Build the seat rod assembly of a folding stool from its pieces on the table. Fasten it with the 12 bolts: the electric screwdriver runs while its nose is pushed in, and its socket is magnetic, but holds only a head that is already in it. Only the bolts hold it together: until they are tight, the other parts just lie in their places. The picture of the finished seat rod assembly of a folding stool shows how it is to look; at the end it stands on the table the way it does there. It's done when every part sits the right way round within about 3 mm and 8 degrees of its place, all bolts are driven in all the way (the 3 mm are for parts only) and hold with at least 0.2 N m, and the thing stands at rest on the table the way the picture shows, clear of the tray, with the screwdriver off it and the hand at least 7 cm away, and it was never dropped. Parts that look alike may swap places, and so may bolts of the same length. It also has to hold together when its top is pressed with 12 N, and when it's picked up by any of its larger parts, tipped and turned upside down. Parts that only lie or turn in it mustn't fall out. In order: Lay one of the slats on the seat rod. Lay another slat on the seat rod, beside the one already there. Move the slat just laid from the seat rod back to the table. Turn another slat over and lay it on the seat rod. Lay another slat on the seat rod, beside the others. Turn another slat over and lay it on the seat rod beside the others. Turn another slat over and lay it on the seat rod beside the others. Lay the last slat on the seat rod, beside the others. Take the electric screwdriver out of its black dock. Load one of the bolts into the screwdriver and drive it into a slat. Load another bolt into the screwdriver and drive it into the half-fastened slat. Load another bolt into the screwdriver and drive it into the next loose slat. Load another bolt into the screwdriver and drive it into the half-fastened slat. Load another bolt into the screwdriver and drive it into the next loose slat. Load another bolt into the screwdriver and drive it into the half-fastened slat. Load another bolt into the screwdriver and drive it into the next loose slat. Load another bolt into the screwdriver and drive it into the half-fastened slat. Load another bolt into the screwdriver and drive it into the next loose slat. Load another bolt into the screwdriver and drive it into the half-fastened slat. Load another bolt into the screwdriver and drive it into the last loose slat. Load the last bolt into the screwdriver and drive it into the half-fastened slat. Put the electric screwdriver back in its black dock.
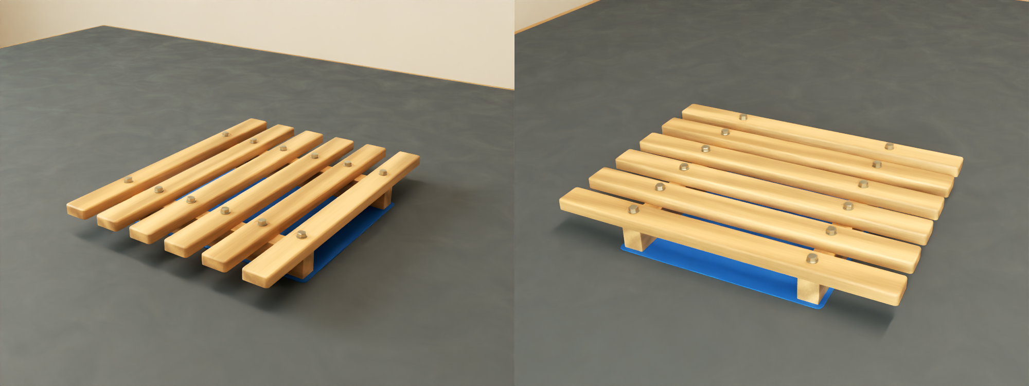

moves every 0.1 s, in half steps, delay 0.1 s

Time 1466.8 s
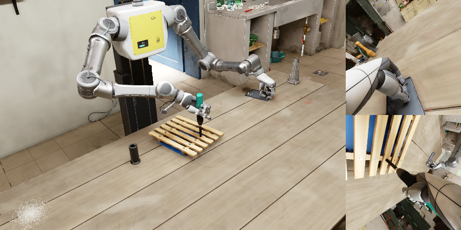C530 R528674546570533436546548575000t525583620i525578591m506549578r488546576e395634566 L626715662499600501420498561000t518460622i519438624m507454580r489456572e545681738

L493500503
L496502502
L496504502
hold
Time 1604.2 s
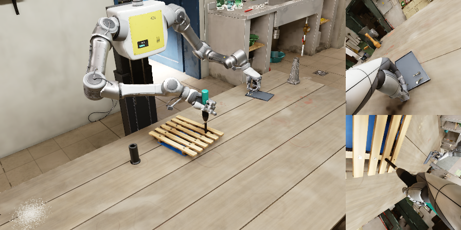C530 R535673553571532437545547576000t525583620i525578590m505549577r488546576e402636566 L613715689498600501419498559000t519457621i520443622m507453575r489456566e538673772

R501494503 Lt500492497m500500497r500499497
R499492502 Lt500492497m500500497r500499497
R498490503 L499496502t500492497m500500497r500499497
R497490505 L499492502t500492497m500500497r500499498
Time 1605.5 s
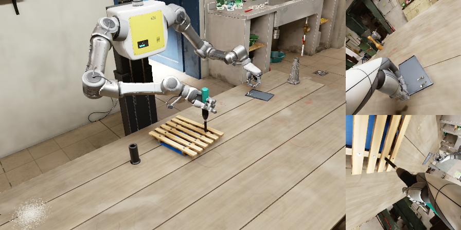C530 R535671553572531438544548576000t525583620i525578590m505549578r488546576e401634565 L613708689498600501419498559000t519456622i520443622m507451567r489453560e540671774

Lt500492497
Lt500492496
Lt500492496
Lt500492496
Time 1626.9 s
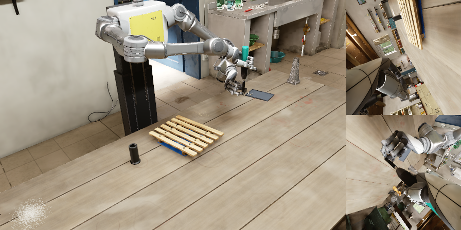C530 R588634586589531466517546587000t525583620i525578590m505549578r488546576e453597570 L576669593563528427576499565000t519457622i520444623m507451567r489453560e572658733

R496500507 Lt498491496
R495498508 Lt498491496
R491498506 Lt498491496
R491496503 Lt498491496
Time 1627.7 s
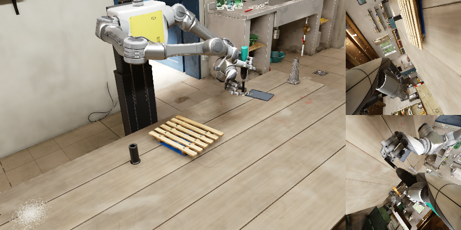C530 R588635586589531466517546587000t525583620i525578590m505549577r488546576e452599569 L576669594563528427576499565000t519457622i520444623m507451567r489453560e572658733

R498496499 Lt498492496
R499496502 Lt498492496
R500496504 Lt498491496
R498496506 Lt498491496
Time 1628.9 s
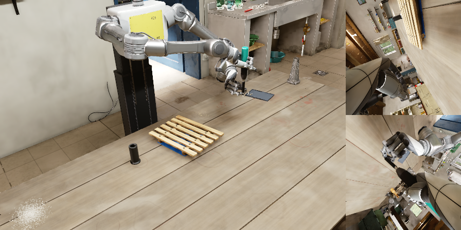C530 R589635587591530472511546588000t525583620i525578590m505549578r488546576e453593570 L576669593563528427576499565000t519457622i520444623m507451567r489453560e571657733

R498500503502498501500 Lt498491496
R492492497500514500500 Lt498491496
R485500497499522502500e495502497 Lt498491496
R486496500500524500500 Lt498492496
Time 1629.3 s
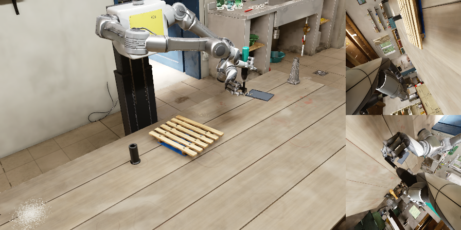C530 R589635587591531472511546588000t525583619i525578590m505549578r488546576e455589571 L576669593563528427576499565000t519457622i520444623m507451567r489453560e571657733

R488498497500526500500 Lt498492496
R491496496500524500500 Lt498492496
R494498501500510500500 Lt498491496
R498498506501492498500 Lt498491496
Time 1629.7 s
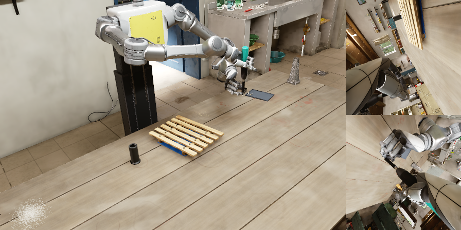C530 R587635585584532456527546585000t525583620i525578590m505549577r488546576e452601570 L576669593563528427576499565000t519457622i520444623m507451567r489453560e572657733

R498496503501490498500 Lt498491496
Lt498492496
Lt498492496
R496498502 Lt498492496
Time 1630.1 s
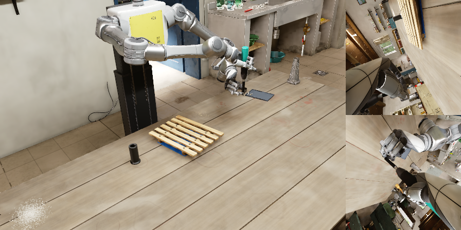C530 R588635585586530459524546585000t525583620i525578590m505549577r488546576e452600570 L576669593563528427576499565000t519457622i520444623m507451567r489453560e572657733

Lt498491496
Lt498491496
Lt498491496
Lt498492496
Lt498492496
Lt497491496
Lt497491496
Lt497491496
Lt497492496
Lt497492496
Lt497491496
Lt497491496
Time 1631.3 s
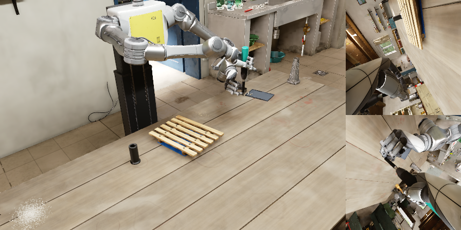C530 R588635585586531460524546586000t525583620i525578590m505549577r488546576e452600570 L576669593563528427576499565000t519457622i520444623m507451567r489453560e572657733

Lt497491496
Lt497491496
Lt497491496
Lt497492496
Lt497492496
Lt497491496
Lt497491496
Lt497491496
Lt497491496
Lt497491496
Lt497492496
Lt497492496
Lt497491496
Lt497491496
Lt497491496
Lt497491496
Lt497491496
Lt497491496
Lt497492496
Lt497492496
Lt497491496
Lt497491496
Lt497491496
Lt497491496
Lt497491496
Lt497492496
Lt497492496
Lt497491496
Lt497491496
Lt497491496
Lt497491496
L497498501t497491496
Lt497491496
Lt497492496
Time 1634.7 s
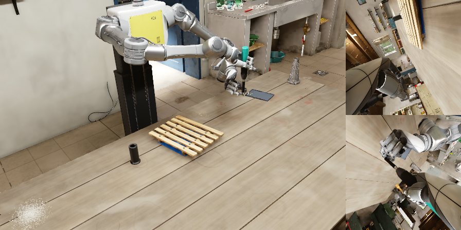C530 R588635585586531459524546586000t525583620i525578590m505549577r488546576e452600570 L576669593563528427576499565000t519457622i520444623m507451567r489453560e572657733

Lt497492496
Lt497491496
Lt497491496
Lt497491496
Lt497491496
Lt497491496
Lt497491496
Lt497491496
Lt497491496
Lt497492496
Lt497492496
Lt497491496
Lt497491496
Lt497491496
Lt497491496
Lt497491496
Lt497491496
Lt497491496
Lt497492496
Lt497492496
Lt497491496
Lt497491496
Lt497491496
Lt497491496
Lt497491496
Lt497491496
Lt497492496
Lt497492496
Lt497491496
Lt497491496
Lt497491496
Lt497491496
Lt497491496
Lt497491496
Lt497492496
Lt497492496
Lt497491496
Lt497491496
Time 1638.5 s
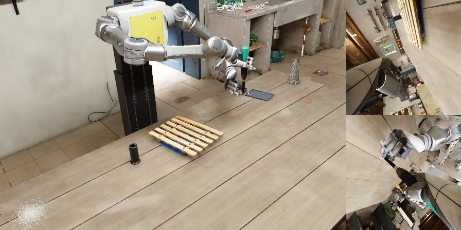C530 R588635585586530459524546585000t525583620i525578590m505549577r488546576e452600570 L576669593563528427576499565000t518457622i520444623m507451567r489453560e572657733

Lt497491496
Lt497491496
Lt497491496
Lt497493497i501506497
Lt499497499i501502499
L496500502t500501500i500499500
L496502502
L497502501t500500499i499500500
L496500502t500501500
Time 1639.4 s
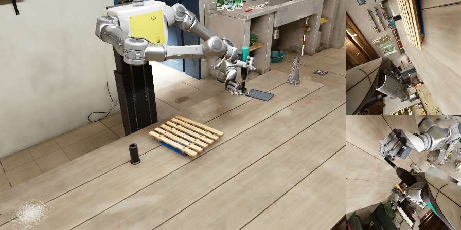C530 R588635585586530459524546585000t525583620i525578590m505549577r488546576e452600570 L576670594563528427576499565000t518457622i520443623m507451567r489453560e572658733

L492500505t499503500i499496500m500502503r500502503
Lt499507500i499493500m500502504r500502505
Lt499506500i499492500m500503506r500501506
Li499495501m500500507r500501506
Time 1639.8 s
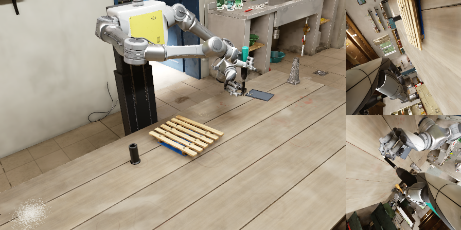C530 R588635585586530459524546585000t525583620i525578590m505549577r488546576e452600570 L575670594563528427576499565000t518462622i519438623m507453571r489455564e571658734

Lm500500507r500501505
Lm500500504r500502504
Lm499500502
Lm499499502
Lr500500501
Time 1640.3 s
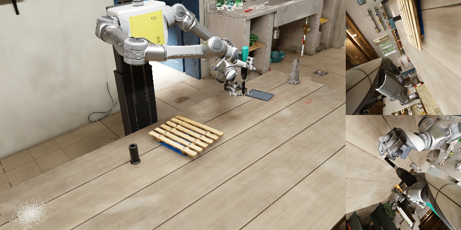C530 R588635585586530459524546585000t525583620i525578590m505549577r488546576e452600570 L575670594563528427576499565004t517464622i518434624m507454578r489457571e571658734

Lm500499502
hold
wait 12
L496496502
R499494497 L488494511
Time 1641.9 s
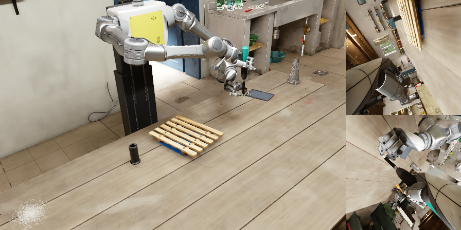C530 R588635585586530459524546585000t525583620i525578590m505549577r488546576e452600570 L575670594563528427576499565004t517464622i518434624m507453580r489457571e571658734

R504492493 L478490526i500501500
R503490485 L478490545501494506500t501497501i501504500
R497490479 L485496560500486514500t500498500i501503499
R472498484 L497502560500478522500t500495498i501506497m500500498r500499498
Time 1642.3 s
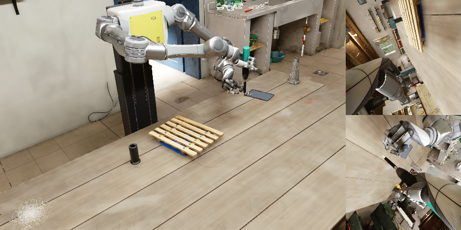C530 R589635583586530460524546585000t525583619i525578590m505549577r488546576e453598570 L572669600564529429575500567004t517464622i519435624m507453580r489457571e571658739

R446508496 L511508553501474524500t501491497i502510496m500500496r500500497
R432514499 L518512545501474524500t501491497i501509496r500500497
R433514500 L520514544501474524500t500494499m500500497r500500497
R436514504 L520514546502472527500t499504502i498495503m500500502r500500503
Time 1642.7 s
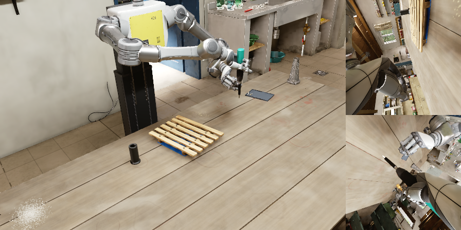C530 R580636581586530459524546585000t525583620i525578590m505549577r488546576e444600566 L575672612568542440561512578000t519456620i520443621m507453576r489456569e565663748

R436514504501502503500 L524514548502472527500
R436512504 L522514547501474524500
R436512504 L521514545501474524500m500500502
R434512503 L521514545503472525500i500499500m500500502
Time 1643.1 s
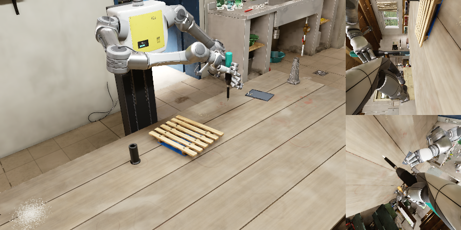C530 R568639581586531459524546585000t525583620i525578590m505549577r488546576e432606562 L581676622569555453544520587000t518459622i519439623m507453578r489457571e559666755

R434514503 L523514546503472525500
R434516503500502500500 L523514546503474525500
R434516503 L523512546501474524500
R435512501 L523512546501472524500
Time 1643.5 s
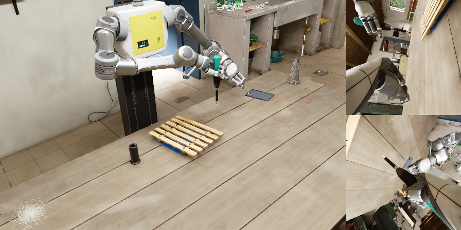C530 R553643582585531458525546585000t525583620i525578590m505549577r488546576e419611560 L587681634564570468519526595000t518460622i519438624m507453580r489456572e555667760

R437512502 L523512546503472525500
R436512504 L523512546503474525500
R436514504 L525512547503474525500
R436516504502502501500 L525514550503474525500
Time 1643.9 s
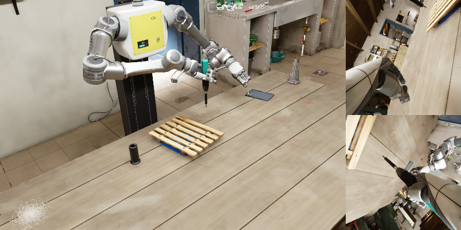C530 R541646582585531458525547585000t525583620i525578590m505549577r488546576e406614559 L592684643555581479497527596000t518460622i519438624m507453580r489456572e552668764

R437516505 L525514550501474524500
R436514504 L526516548501474524500
R436512504 L527516546503474525500
R436514504 L528516549503474525500
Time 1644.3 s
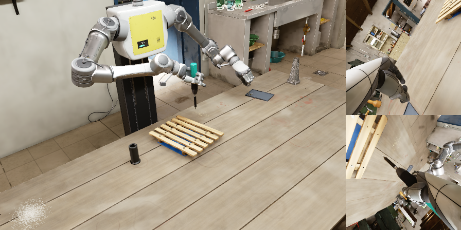C530 R526650583585531457526546585000t525583619i525578590m505549577r488546576e393616560 L598689656539591490471523593000t518460622i519438624m507453580r489456572e550667768

R437516505 L526516548503474525500
R443522504500502500500 L527514546503472525500
R453526503 L527514546503474525500
R471530500 L528518549503474525500
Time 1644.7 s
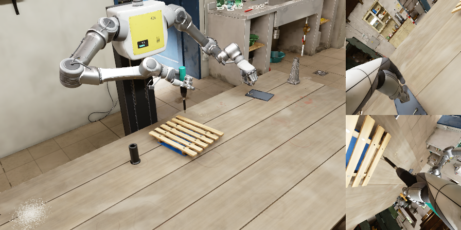C530 R514653583585531457526546585000t525583619i525578590m505549577r488546576e379618563 L603694665523597496452515587000t518460622i519438624m507453580r489456572e550665771

R487530501 L529520552503474525500
R496530502 L522528543501478520500
R496526502 L515540531500484514500
R496520502 L508542517502492508500
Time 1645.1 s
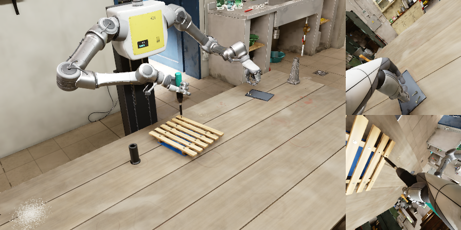C530 R509661583585530456527546584000t525583619i525578590m505549577r488546576e375623566 L608700677503600501434501575000t518460622i519438624m507453580r489456572e550664774

R497516501 L501534506
R499508502 L497520501
hold
hold
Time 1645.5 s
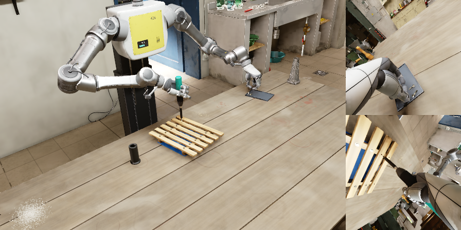C530 R509665583585530456527546584000t525583619i525578590m505549577r488546576e375626567 L609708679499600501431498572000t518460622i519438624m507453580r489456572e548666773

hold
hold
hold
R497498501
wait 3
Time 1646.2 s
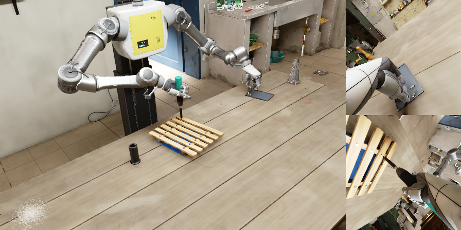C530 R509665583585530456527546584000t525583619i525578590m505549577r488546576e375626567 L609708679499600501431498572000t518460622i519438624m507453580r489456572e548666773

hold
Re500512504
Re496536514
Re495552523
Re495562530
